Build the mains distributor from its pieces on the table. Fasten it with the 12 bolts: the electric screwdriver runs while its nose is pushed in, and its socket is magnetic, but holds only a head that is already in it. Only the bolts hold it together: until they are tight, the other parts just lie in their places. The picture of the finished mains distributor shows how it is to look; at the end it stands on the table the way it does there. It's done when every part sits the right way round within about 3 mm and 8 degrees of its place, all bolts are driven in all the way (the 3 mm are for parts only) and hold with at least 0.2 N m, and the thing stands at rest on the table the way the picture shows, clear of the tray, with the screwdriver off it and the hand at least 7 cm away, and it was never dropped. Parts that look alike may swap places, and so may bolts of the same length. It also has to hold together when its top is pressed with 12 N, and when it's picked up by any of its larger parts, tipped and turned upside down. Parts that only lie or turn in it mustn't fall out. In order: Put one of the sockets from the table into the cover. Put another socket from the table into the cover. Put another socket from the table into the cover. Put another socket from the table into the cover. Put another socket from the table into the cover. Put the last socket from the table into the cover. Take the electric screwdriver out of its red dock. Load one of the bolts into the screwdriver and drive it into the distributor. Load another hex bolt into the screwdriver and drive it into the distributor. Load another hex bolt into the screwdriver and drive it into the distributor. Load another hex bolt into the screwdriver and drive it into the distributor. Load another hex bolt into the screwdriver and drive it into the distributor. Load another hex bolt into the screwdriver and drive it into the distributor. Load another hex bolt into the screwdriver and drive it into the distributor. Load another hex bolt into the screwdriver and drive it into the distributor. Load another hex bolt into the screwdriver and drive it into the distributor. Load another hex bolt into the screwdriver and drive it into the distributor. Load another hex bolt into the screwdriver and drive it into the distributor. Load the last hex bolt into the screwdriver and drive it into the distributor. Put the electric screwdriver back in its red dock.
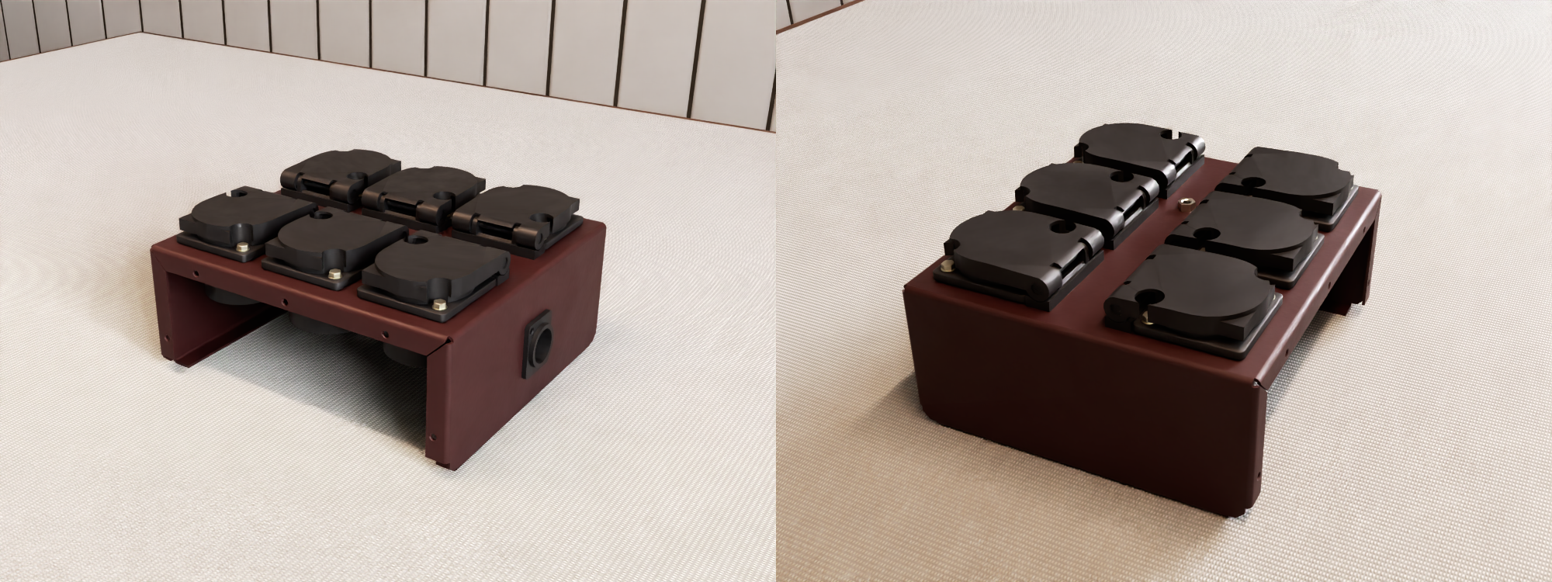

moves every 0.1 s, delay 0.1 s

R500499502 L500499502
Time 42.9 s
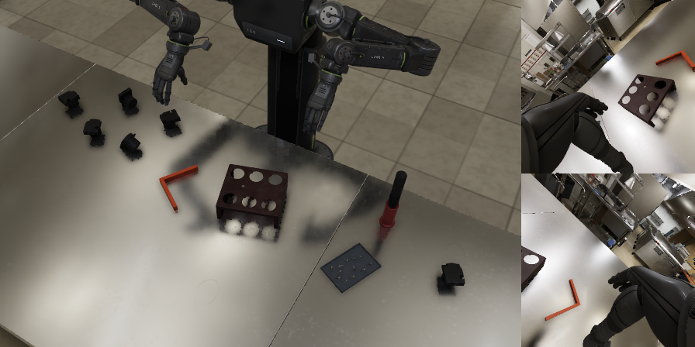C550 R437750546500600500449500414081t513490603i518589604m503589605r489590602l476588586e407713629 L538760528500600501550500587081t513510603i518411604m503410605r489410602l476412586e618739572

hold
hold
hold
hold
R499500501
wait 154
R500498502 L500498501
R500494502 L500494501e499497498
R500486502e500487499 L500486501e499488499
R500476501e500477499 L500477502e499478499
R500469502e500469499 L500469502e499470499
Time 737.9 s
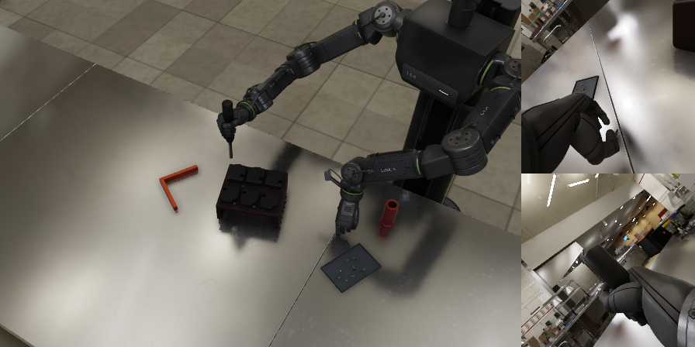C550 R478754507509493401401487492000t530553586i517530560m505528559r493525556l482524554e536775614 L559825479505598520528479594003t514472590i515449592m505463562r492467556l482468550e628739476

L500498500504525501500
L500499499503525502500
L500499500503525502500
L500500499502525503500
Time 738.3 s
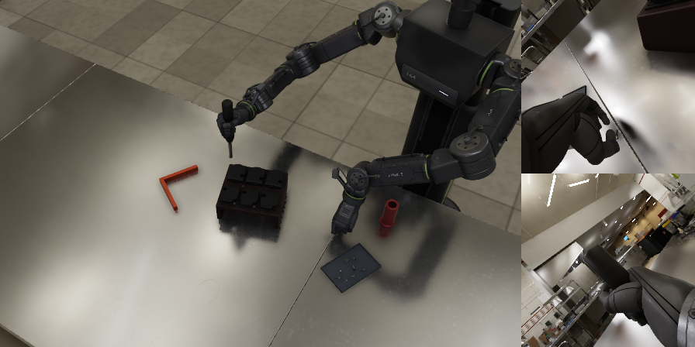C550 R478754507509493401401487492000t530553586i517530560m505528559r493525556l482524554e536775614 L559824479511597522554476581003t514472590i515449592m505463562r492467556l482468550e632739473

L500500500502525504500e509500494
L501500500502524504500
L501499500501524505500
L501500500501524505500
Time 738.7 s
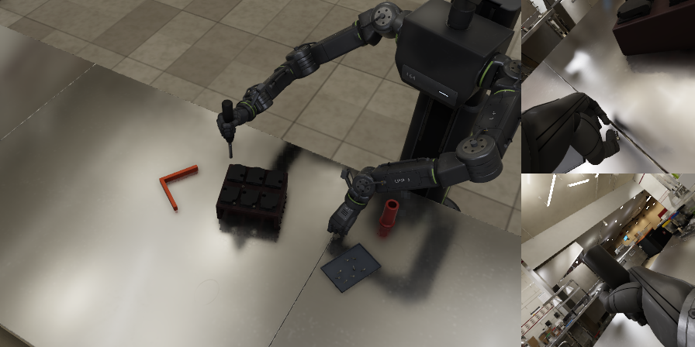C550 R478754507509493401401487492000t530553586i517530560m505528559r493525556l482524554e536775614 L558824479513597521576477561003t514472590i515449592m505463562r492467556l482468550e635739471

L501501499501525505500
Ri501508487 L501501499502525504500
L501501499501525504500
L500500500501525505500e505507499
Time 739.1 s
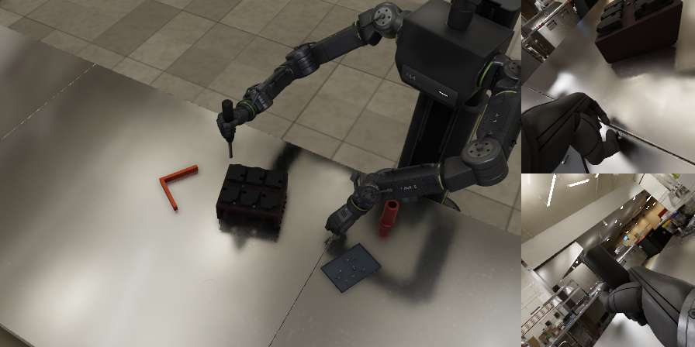C550 R478754507509493401401487492000t530553586i517530560m505528559r493525556l482524554e536775614 L558825478514597518591480537003t514472590i515449592m505463562r492467556l482468550e639740469

L500500500501524505500
L501500500501524505500
Rt499503499 L501501500501525505500
L501501500501525505500
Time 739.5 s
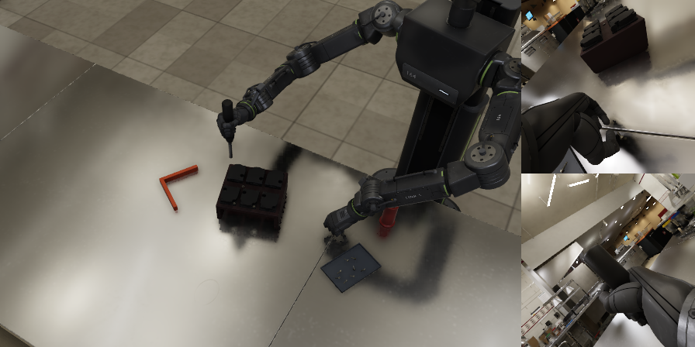C550 R478754507509493401401487492000t530553586i516530560m505528559r493525556l482524554e537775614 L558825478513598515598485510003t514472590i515449592m505463562r492467556l482468550e641743468

Rt498503499 L501501500501525505500
Rt498504498 L501501500501525505500
L501501500501525504500
L501501501501525504500
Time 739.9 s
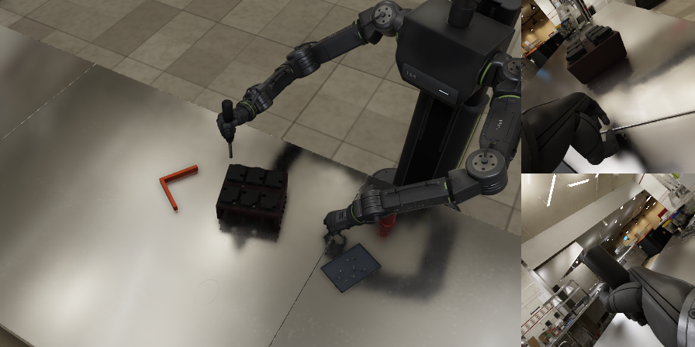C550 R478754507509493401401487492000t529553587i516530560m505528559r493525556l482524554e537775614 L558826478512598513598490481003t514472590i515449592m505463562r492467556l482468550e643750469

L500500501501525505500
Rt498504497 L500500501501525505500
Rt498505497 L501500500501525505500
L502501500501524504500
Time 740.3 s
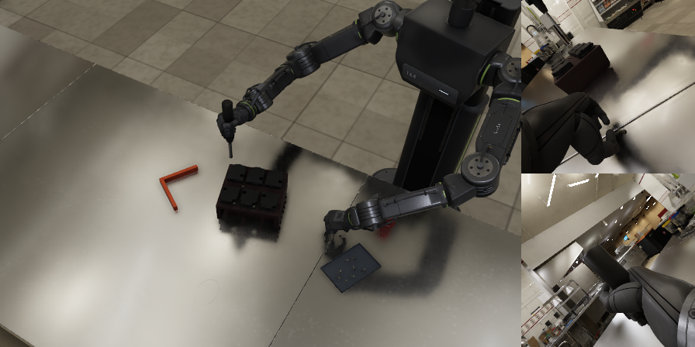C550 R478754507509493401401487492000t529554586i516530560m505528559r493525556l482524554e537775614 L557826478511599511589496454003t514472590i515449592m505463562r492467556l482468550e641756471

L501500500501522504500
Rt498505497 L501500500501517503500
L501500500500512502500
L502500501500507501500
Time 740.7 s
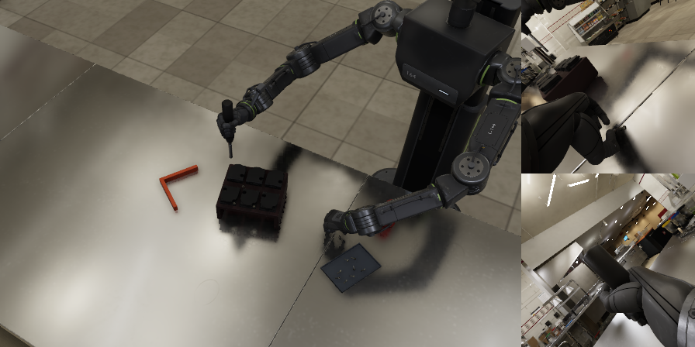C550 R478754507509493401401487492000t529554586i516530560m505528559r493525556l482524554e537775614 L557826477509599510575500434003t514472590i515449592m505463562r492467556l482468550e637759475

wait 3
Rt498505496
hold
hold
Rt498505497
hold
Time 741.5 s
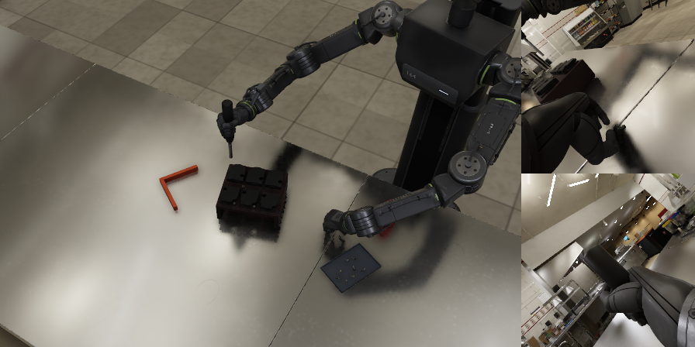C550 R478754507509493401401487492000t529554586i516530560m505528559r493525556l482524554e537775614 L557827477509599509572500431003t514472590i515449592m505463562r492467556l482468550e635760477

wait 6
Rt498505498
hold
hold
hold
hold
Rt497506496 L503499501500499501500
L506500503500497501500
L508502505500495500500e511499491
Rt498506496 L510503505500494500500
L509504505500495500500
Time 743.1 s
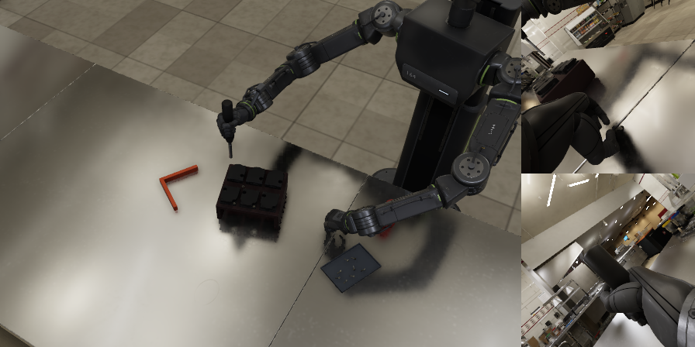C550 R478754507509493401401487492000t529555586i516530560m505528559r493525556l482524554e536775614 L558827478508599509574501433003t514472590i515449592m505463562r492467556l482468550e638760475

L507506503
Ri502508487 L504507502
L503506501
L501503501
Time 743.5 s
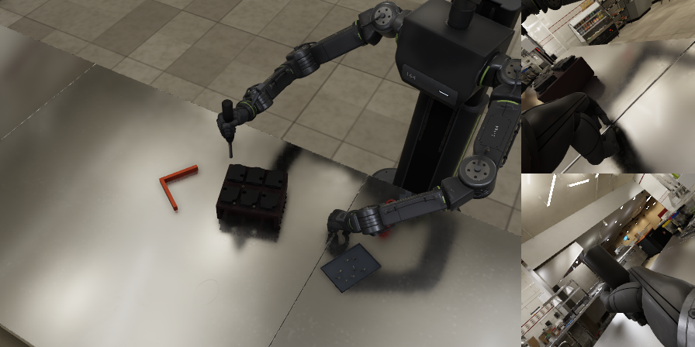C550 R478754507509493401401487492000t529555586i516530560m505528559r493525556l482524554e536775614 L560829479508599510577500436003t514472590i515449592m505463562r492467556l482468550e641760473

Rt499502499 L501502501
Rt500501499 L501501501
Rt500501499
hold
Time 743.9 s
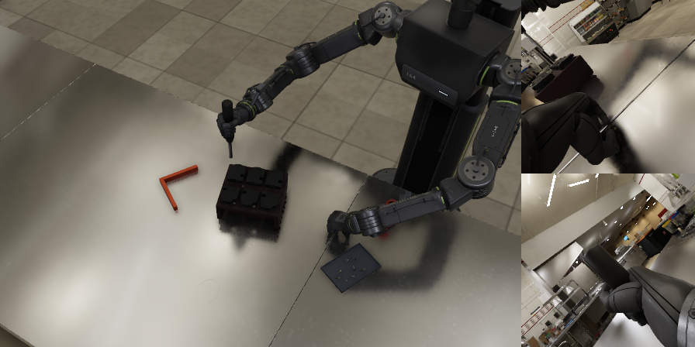C550 R478754507509493401401487492000t530554586i517530560m505528559r493525556l482524554e536775614 L560830479508599510577500436003t514472590i515449592m505463562r492467556l482468550e640761473

hold
Li500499500
Rm500509490
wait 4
L502501500
hold
hold
Lt500501501i500501501
Rm499509489
hold
Ri501508488
Rm500509489
hold
Lt500501501
Rt498502499
Rt498503499 Li499500500
Lt500497500i500505500
Rt499502499 Lt500496500
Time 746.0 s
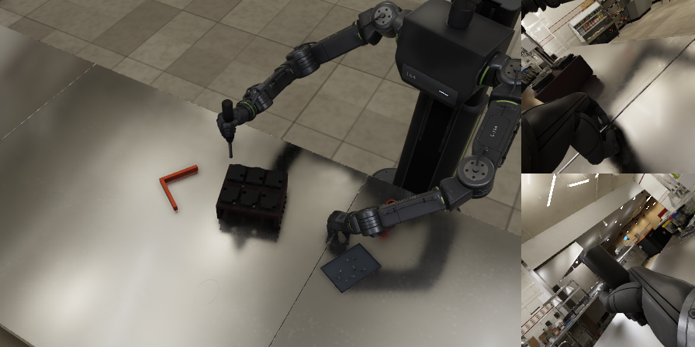C550 R478754507509493401401487492000t530553586i517530560m504529560r493525556l482524554e536775614 L560831479507599510577501436003t514472590i515449592m505463562r492467556l482468550e640761474

Li501505500
L502501501t500497500i501505500
Lt500497500
Li500504500
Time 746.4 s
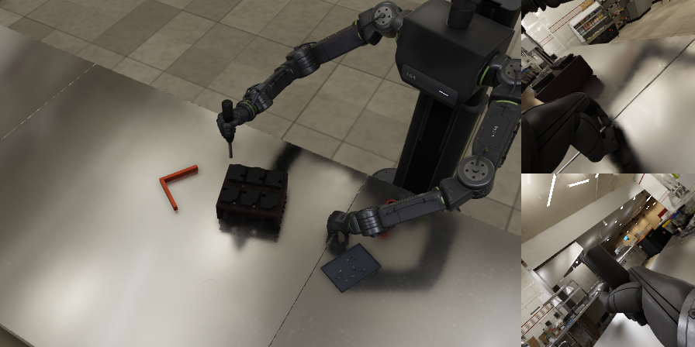C550 R478754507509493401401487492000t530553587i517530560m504529560r493525556l482524554e536775614 L560831479507599510577501436000t515468590i516455591m505463562r492467556l482468550e640761474

Lt500501500i499500500
Lt500499499i500502499r500500499l500500499
Lt501498498i501503498m500500498r500500498l501500498
Lt501497498i501504498m500500497r500500497
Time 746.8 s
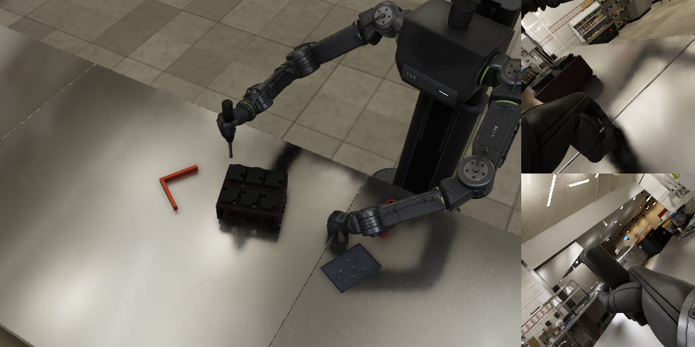C550 R478754507509493401401487492000t530553587i517530560m504529560r493525556l482524554e536775614 L560831479508599510577500436000t514468590i516456591m505463562r492467555l482468550e640761474

Lt501497499l501500498
Lm500500497r500500498l500500498
L502499500r500500498
Ri501508487 L502498500m500500497r500500498l500499498
Rm500509488 L502496500t500498500i500503499
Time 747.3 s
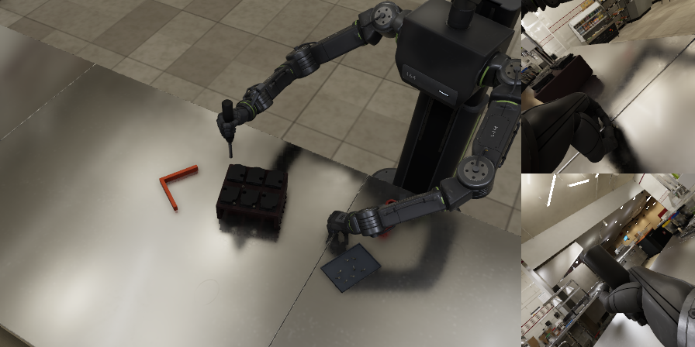C550 R478754507509493401401487492000t530553587i517530560m504529560r493525556l482524554e536775614 L560831479508599510577500436000t515467589i516456591m505463558r492467552l482467547e640761474

L502494501t500499500r500499499
L502493501i500502499l500499499
Rr498512488 L501493501
Rt499503498 L501495501r499499499
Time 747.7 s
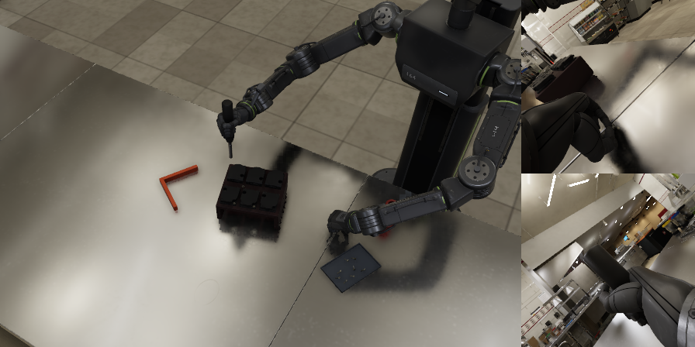C550 R478754507509493401401487492000t530553587i516530560m505528559r493525556l482524554e536775614 L560829479508599510577500436000t515467590i516457591m505463556r492466550l482466545e641760473

Rt498503498 Lr499499500l500500501
Rt498504498 Lm500500501
Rr499512487
hold
Rt498504498
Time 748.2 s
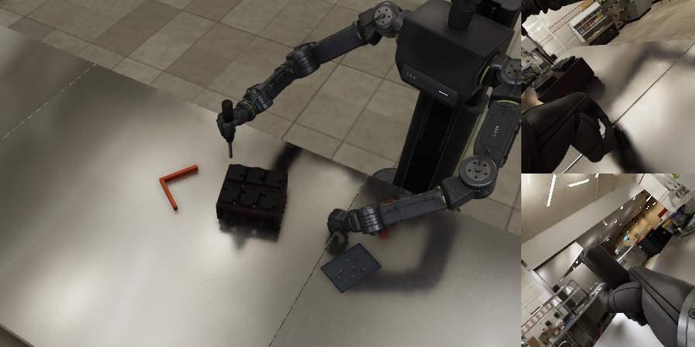C550 R478754507509493401401487492000t529554586i516530560m505528559r493525556l482524554e536775614 L560828479508599510577500436000t515467590i516457591m505463557r491465550l482466546e641760473

Rt498504497
hold
Rt498505497
hold
hold
Rm500509489
hold
hold
hold
Rt498505497
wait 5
Rr499512486
hold
Rt498506497
hold
Rt498506496 Lt500499500
hold
hold
Lt500498499i501503498
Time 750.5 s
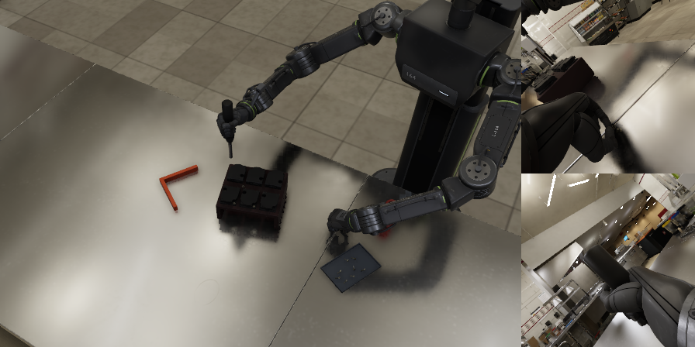C550 R478754507509493401401487492000t529555586i516530560m505528559r493525556l482524554e536775614 L560828480508599510577500436000t515467590i516457591m505463557r491465550l482466546e641760473

hold
hold
Ri502507487 Li500502499
Rr498512487
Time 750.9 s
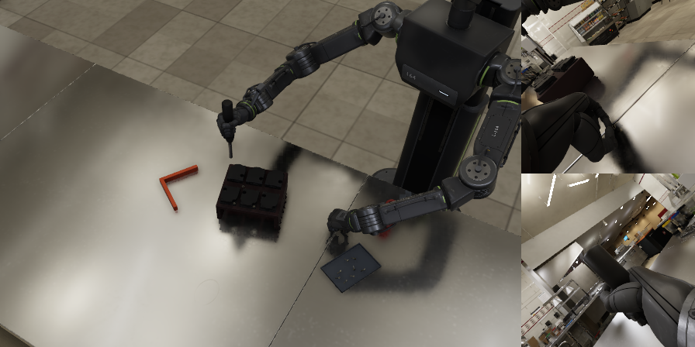C550 R478754507509493401401487492000t529555586i516530560m505528559r493525556l482524554e536775614 L560828480508599510577500436000t515467590i517457591m505463557r491465550l482466546e641760473

hold
Rt499502499
Rt499500500
hold
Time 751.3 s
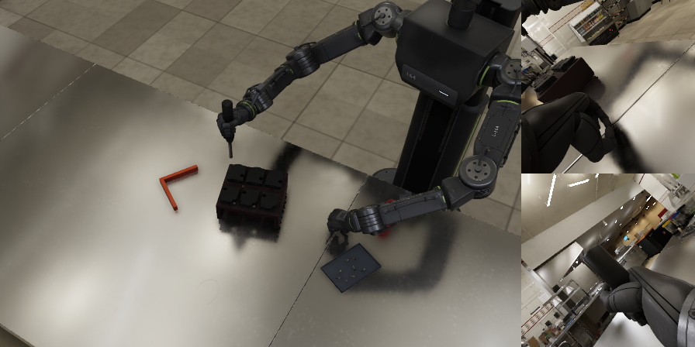C550 R478754507509493401401487492000t529555586i517530560m505528559r492525556l482524554e536775614 L560828480508599510577500436000t514467590i516457592m505463557r491465550l482466546e641760473

Rt499501499
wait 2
L502494500500499500500
L501487500501497500500
L501484499502492500500
